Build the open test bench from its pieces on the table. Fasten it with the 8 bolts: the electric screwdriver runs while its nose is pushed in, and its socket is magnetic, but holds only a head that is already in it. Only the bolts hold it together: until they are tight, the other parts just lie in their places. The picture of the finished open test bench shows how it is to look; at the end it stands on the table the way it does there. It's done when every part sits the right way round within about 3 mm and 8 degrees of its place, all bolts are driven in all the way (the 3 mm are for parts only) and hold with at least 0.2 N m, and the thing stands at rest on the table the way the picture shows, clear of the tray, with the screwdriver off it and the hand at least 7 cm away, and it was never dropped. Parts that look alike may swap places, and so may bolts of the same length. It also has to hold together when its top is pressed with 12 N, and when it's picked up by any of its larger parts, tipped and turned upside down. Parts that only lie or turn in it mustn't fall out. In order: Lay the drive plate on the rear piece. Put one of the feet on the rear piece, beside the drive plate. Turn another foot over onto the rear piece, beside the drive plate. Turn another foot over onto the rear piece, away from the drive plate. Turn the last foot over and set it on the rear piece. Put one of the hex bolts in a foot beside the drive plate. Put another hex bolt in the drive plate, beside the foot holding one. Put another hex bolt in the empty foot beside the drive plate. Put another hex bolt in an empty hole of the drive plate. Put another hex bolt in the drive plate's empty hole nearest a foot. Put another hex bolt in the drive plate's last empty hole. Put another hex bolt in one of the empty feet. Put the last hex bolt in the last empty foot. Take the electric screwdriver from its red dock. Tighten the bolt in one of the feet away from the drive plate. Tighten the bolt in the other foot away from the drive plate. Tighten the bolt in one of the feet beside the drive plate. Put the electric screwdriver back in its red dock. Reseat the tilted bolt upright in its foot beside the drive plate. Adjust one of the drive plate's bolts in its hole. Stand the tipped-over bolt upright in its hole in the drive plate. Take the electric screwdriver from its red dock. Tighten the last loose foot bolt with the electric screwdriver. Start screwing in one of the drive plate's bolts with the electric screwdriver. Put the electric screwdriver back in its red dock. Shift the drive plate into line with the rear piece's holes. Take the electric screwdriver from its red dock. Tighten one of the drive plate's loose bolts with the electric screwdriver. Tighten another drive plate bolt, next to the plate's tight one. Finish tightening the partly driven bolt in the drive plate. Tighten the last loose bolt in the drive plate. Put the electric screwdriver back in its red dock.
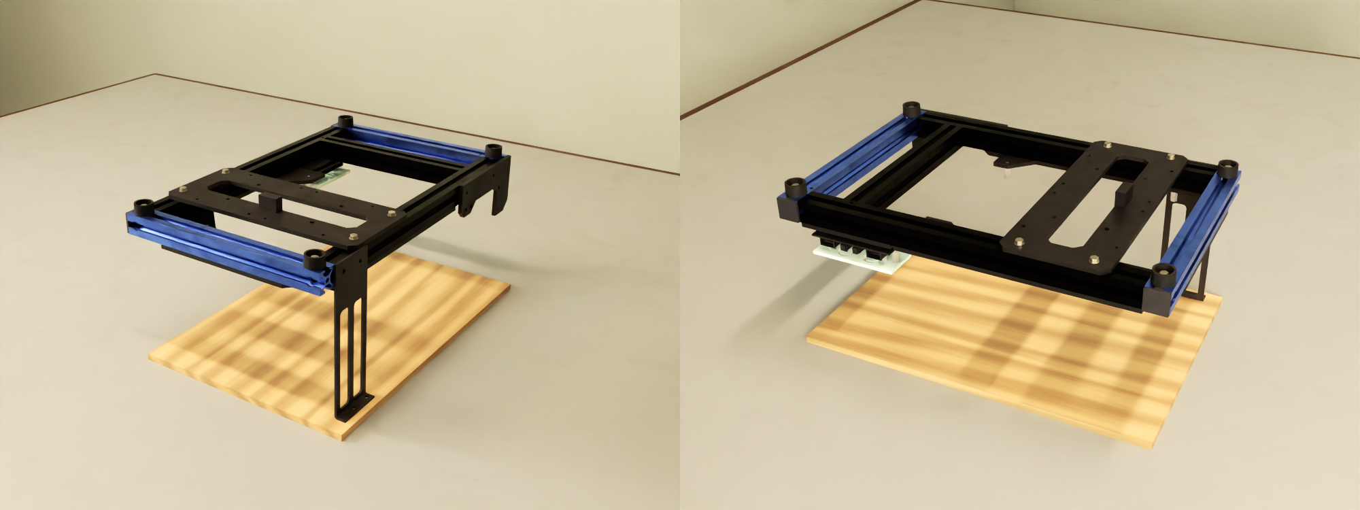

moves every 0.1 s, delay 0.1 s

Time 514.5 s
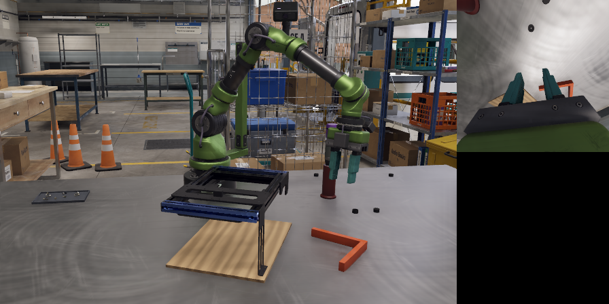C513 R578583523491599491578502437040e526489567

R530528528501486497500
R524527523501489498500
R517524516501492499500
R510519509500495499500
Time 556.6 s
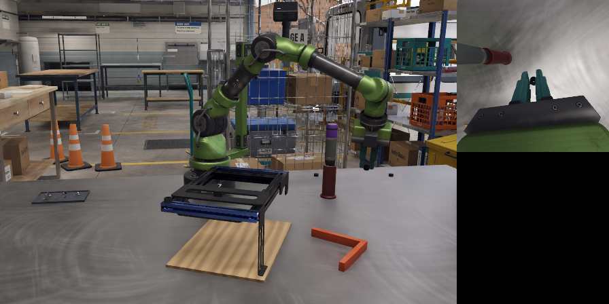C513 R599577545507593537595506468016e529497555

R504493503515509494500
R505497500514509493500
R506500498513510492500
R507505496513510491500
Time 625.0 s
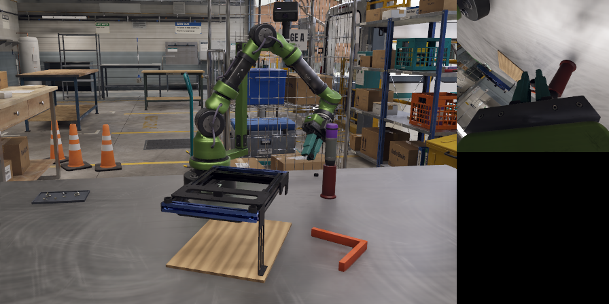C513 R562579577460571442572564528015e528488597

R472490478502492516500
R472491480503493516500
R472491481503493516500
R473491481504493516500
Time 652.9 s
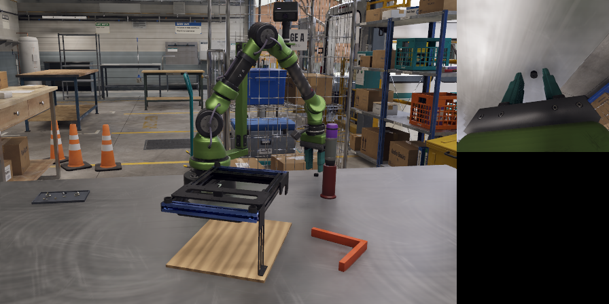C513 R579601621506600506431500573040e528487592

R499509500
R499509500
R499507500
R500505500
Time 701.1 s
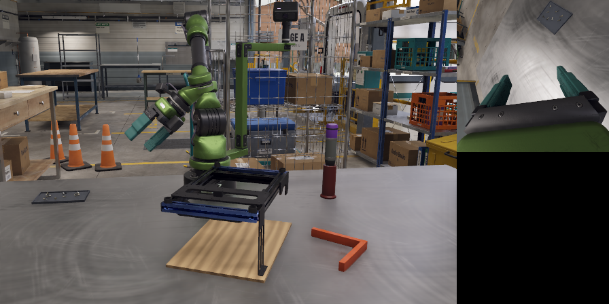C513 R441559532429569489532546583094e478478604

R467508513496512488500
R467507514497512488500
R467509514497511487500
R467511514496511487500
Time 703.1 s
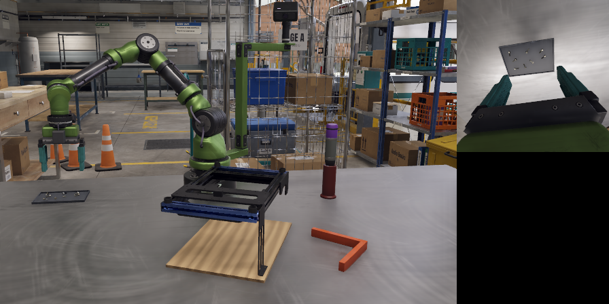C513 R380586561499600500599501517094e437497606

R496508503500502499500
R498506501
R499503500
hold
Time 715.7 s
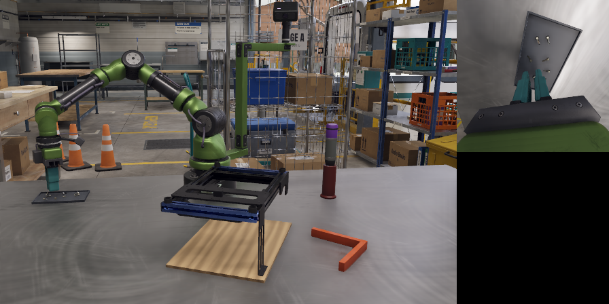C513 R370602564500600500556500417013e425510607

R500506500500498500500
R500507500500498500500
R500507501500498500500
R500506500
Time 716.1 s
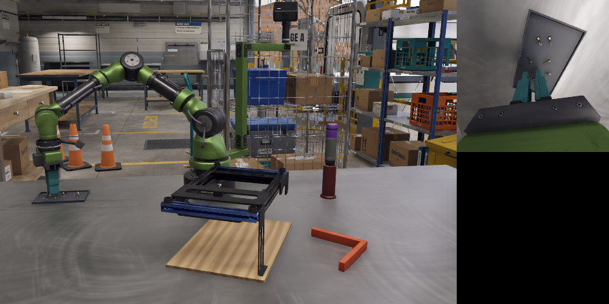C513 R370604564500600500559500419013e424512607

R500505500
R500503500
R500502500
R500501500500499500487
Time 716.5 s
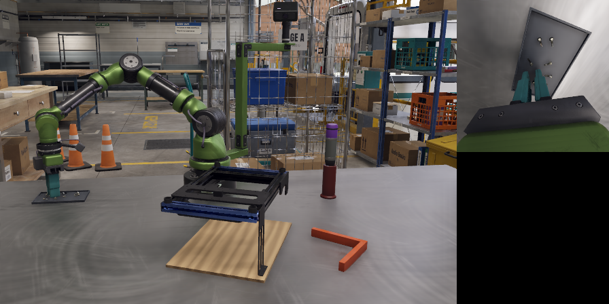C513 R370607564500600500559500420013e424513607

hold
hold
hold
hold
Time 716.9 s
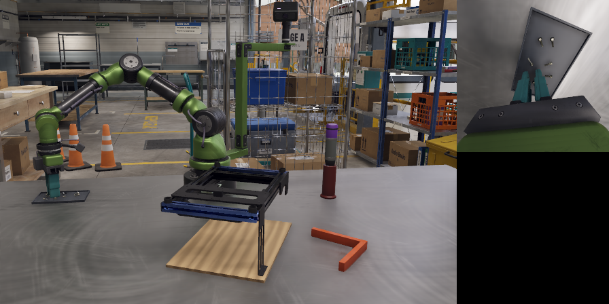C513 R370607564500600500560500420010e424513607

hold
hold
hold
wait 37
R500498500
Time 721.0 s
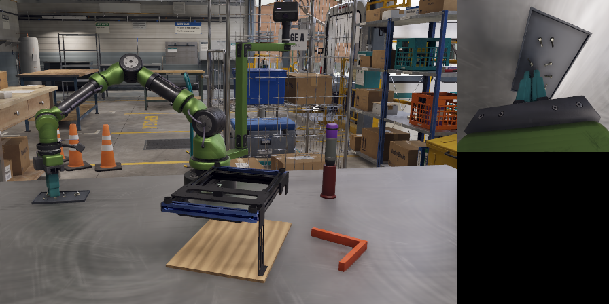C513 R370607564500600500560500420006e424513607

R501491499500500501500
R502483495499499503500
R504478491499497507500
R507474486500494511500
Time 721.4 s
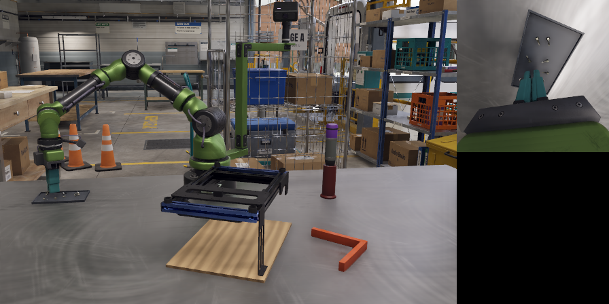C513 R371602563496600499561502421006e426510607

R510472482500492514500
R513471480500491515500
R514472478500491515500
R515473477501491515500
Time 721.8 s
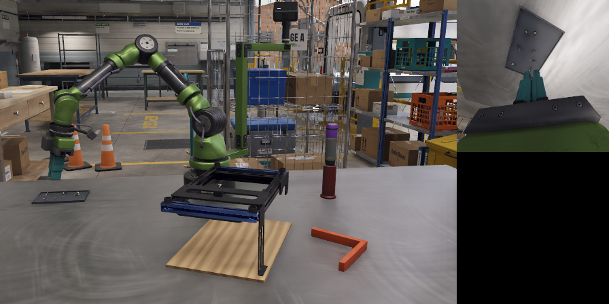C513 R376589555475597497569516429006e436498606

R517473477502491516500
R519473477503490516500
R519473477504490515500
R519473477504491515500
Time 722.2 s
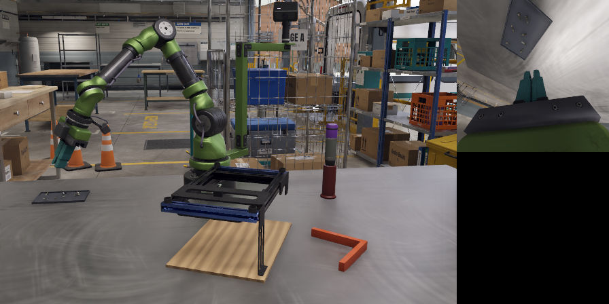C513 R384577544453588495572536440006e450486599

R520474477504491515500
R522475477505491514500
R524475477506491514500
R526476476507491515500
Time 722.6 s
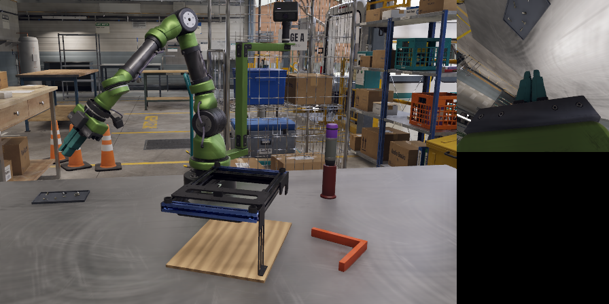C513 R393565534435575493569555454006e467478590

R527476474507490515500
R527476474507491514500
R529478475508491514500
R531479475509491514500
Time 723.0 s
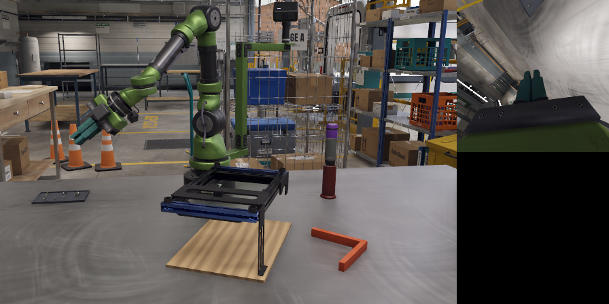C513 R405555523420560490560574470006e485476582

R531480475509492513500e518501495
R531482475509492513500
R531484473510491513500
R530485472511492513500
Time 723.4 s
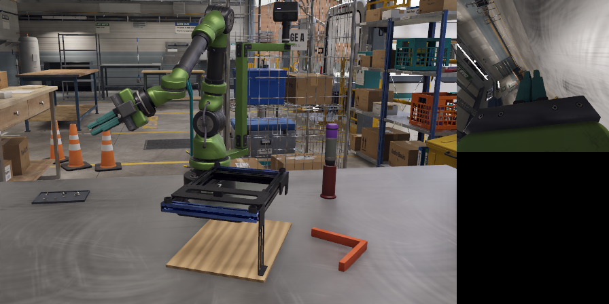C513 R420546512411544486545589489006e496477579

R531487472511492512500
R533488472511492512500
R534491472512492512500
R535493472512492512500
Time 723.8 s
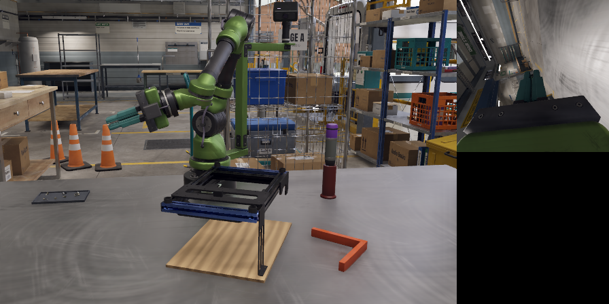C513 R434540499406529481527596510006e510481572

R535494473512492511500
R535495472513492511500
R535496472513493511500
R535497472513493510500
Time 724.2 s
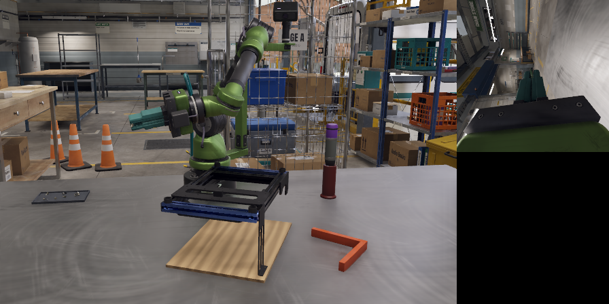C513 R450538487405516474508595531006e523488567

R535499472514493510500
R535500472514493510500
R534502471515493509500
R533504471515493509500
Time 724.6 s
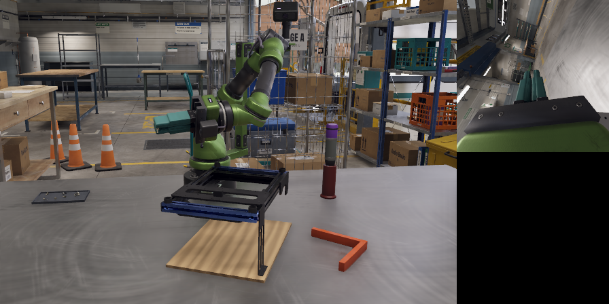C513 R466538475406508467489586550006e532496562

R532505471515494509500
R532506472515494508500
R533507473516494507500
R532509474516494507500
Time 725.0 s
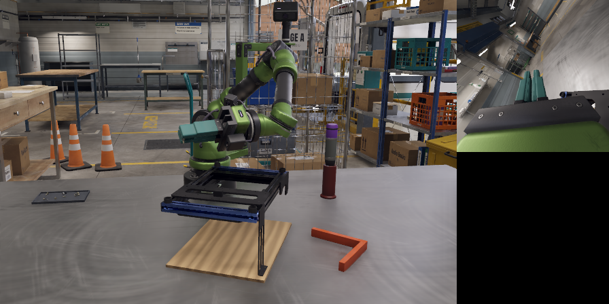C513 R481540462409504460474570567006e538504556

R530511474516494507500
R529512475517495507500
R531513477517495506500
R531514478517495505500
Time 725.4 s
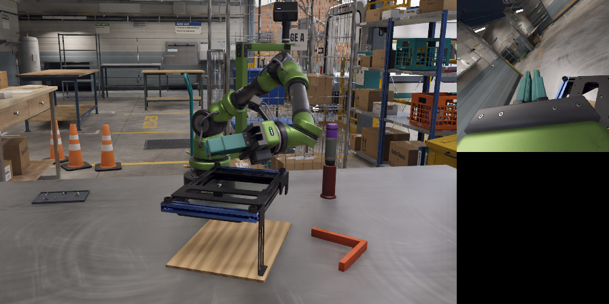C513 R494545451411506454462547580006e540511550

R529516478517495505500
R528518478517495505500
R527518479518496504500
R525517480517497504500
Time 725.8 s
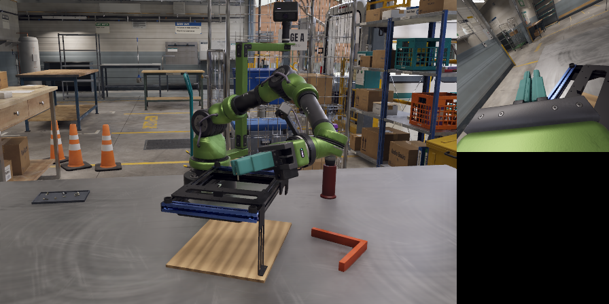C513 R508553442414512450453522586006e541520543

R522517483514497503500
R517516487511497502500
R511514492507498501500
R505512496504499501500
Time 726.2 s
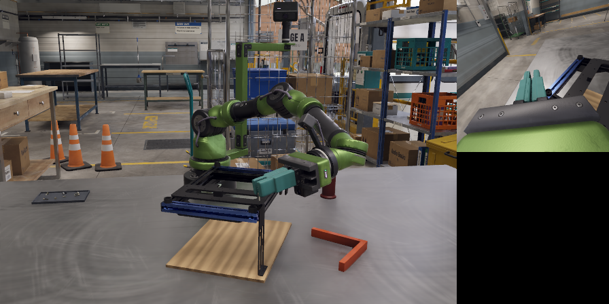C513 R516560435415518450450503586006e539531535

R502508498
R500505499
hold
hold
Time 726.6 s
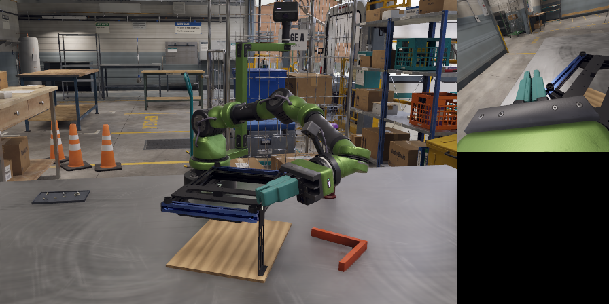C513 R517563434415519450449500586006e539534534

hold
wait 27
R500500501
R499500502
R498500504
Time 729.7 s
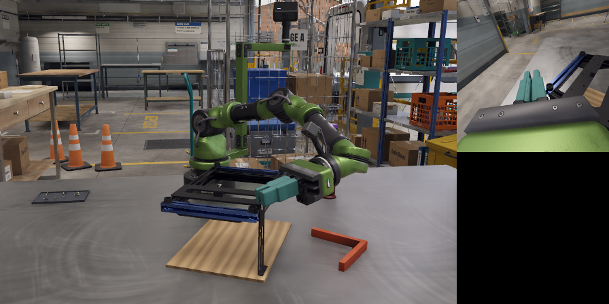C513 R517563435415519450449500586006e539534534

R497501505
R497501506
R496500507
R496501508
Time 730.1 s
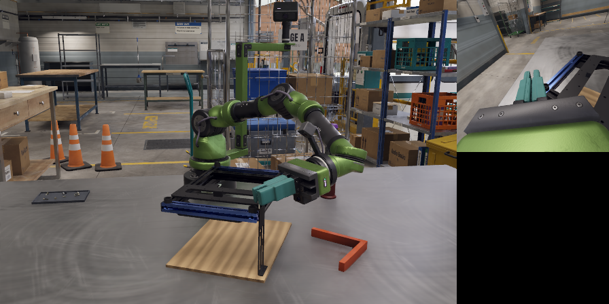C513 R516563437415519450449500586006e540531536

R496501508
R496501508
R496503507
R497503504
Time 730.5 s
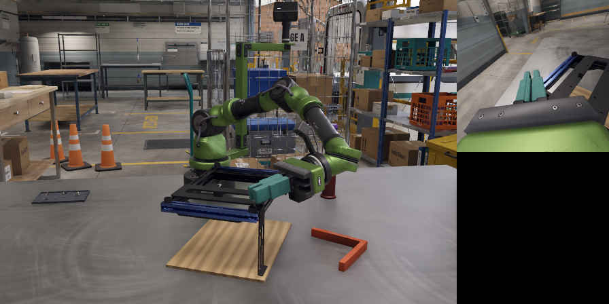C513 R514564440415519450449500586006e541527539

R499503502
R500503501
R501503500
R501502500
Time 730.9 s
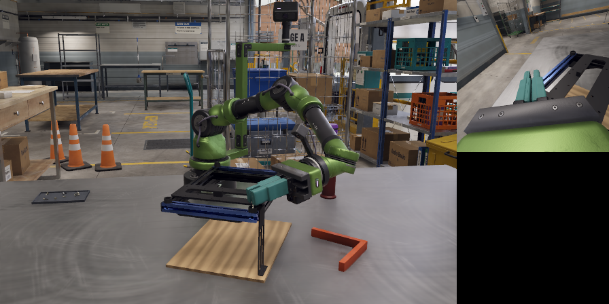C513 R513565441415519450449500586006e542527540

R500501500
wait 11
R499500500
hold
hold
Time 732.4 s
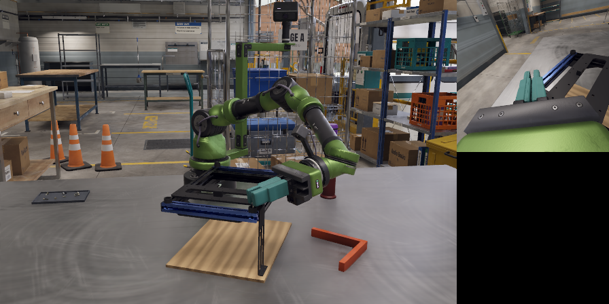C513 R513566441415519450449500586006e542527540

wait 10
R500501500
R500502500
R500502500
R500502500
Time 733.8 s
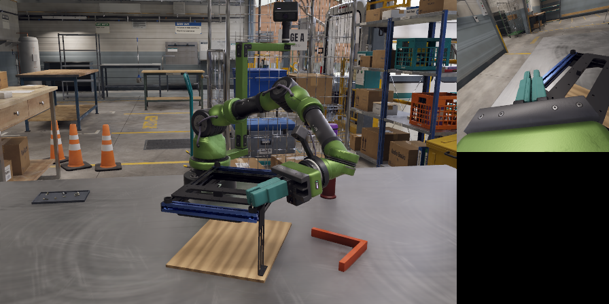C513 R513566441415518450449500586006e542527540

R500503500
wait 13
R501502500
R502502501
hold
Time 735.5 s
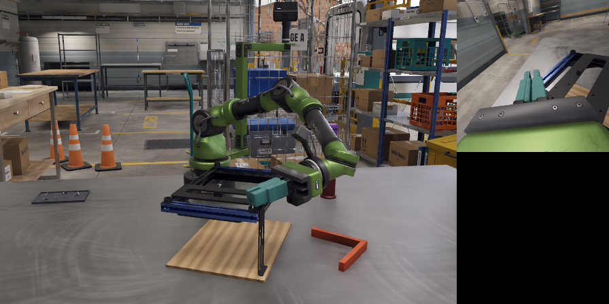C513 R513566441415518450449500586006e542528540

R502502502
R501501502
hold
R499501501
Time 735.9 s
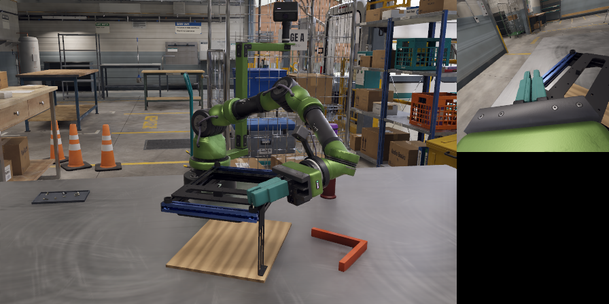C513 R514566442415518450449501586006e542527540

hold
R499501499
R499501499
R499500499
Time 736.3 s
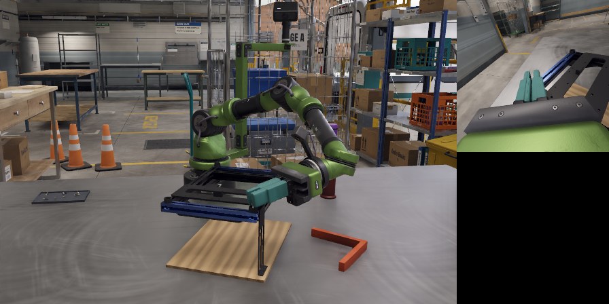C513 R513566442415519450449500586006e542527540

R500499498
R501499499
R502500500
R501500501
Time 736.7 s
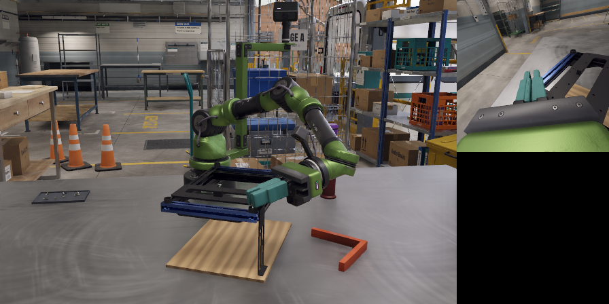C513 R513566441415519450449500586006e542527539

hold
hold
R500501500
hold
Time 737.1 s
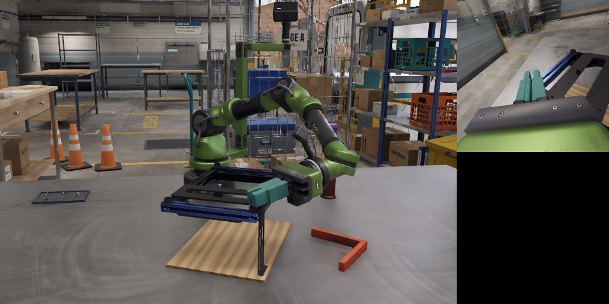C513 R514566441415519450449500586006e542527540

hold
hold
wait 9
R499500500
R498500500
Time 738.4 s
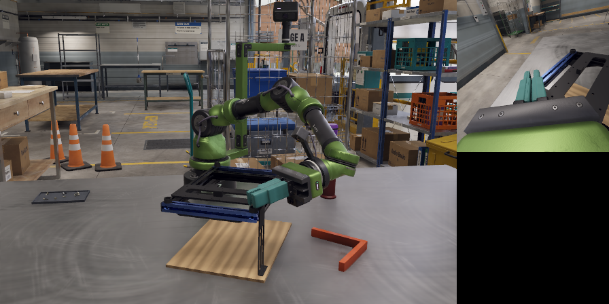C513 R513567441415519450449500586006e542527540

R498500499
R498500499
R499500499
hold
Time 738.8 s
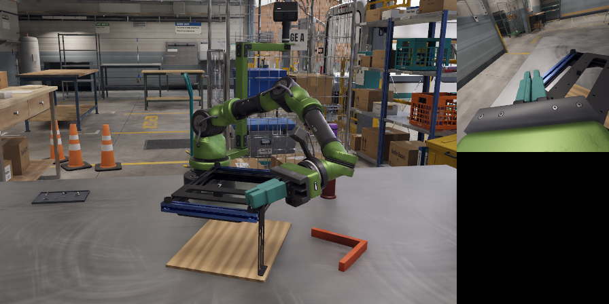C513 R513567441415519450449500586006e542527539

hold
hold
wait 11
R501500501
hold
